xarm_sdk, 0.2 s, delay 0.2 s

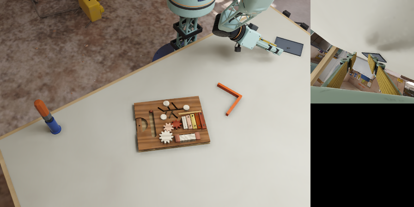R 567 110 73, 45 75 -48, -89 31 -35, 50. Base. Camera 1098 -937 1103, -47 29 -83, 54 84 -1
arm.set_servo_cartesian([567.4, 109.7, 73.2, -144.3, 53.6, -78.9])
arm.set_gripper_position(242)
base.move(0.0, 0.0, 0.0)

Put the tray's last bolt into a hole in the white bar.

arm.set_servo_cartesian([559.9, 171.1, 67.9, -163.9, 65.2, -104.0])
base.move(0.0, 0.1, 0.0)
